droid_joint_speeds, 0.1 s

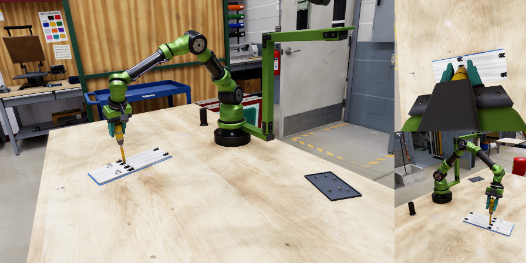R joints -25 36 -29 84 -29 68 64, 503 -41 144, 11 -42 -90, -97 -25 0, 34. Camera 621 1013 473, -38 -86 -33, -90 43 -8

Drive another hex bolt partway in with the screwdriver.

[0.00, 0.00, 0.00, 0.00, 0.00, 0.00, 0.00, 1.00]
